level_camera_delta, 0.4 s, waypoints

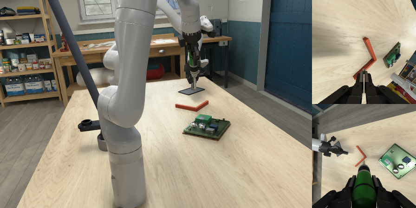R 146 204 1091, 11 88 46, 18 44 -88, 37. L 179 407 1365, -12 76 -63, 36 -56 -75, 2. Camera 1265, -2 34 94, 100 7 0

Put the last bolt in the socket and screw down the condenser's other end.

R500499500500500500492 L499496459475542461498
